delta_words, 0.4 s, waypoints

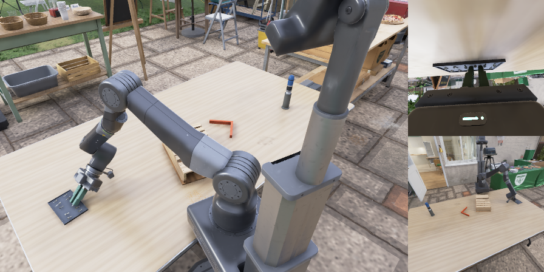R -512 865 707, -50 62 -61, 77 0 -64, 10. Base. Camera 1645, 0 61 79, 100 0 0

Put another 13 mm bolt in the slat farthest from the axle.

R down 1 close 10 B500500500
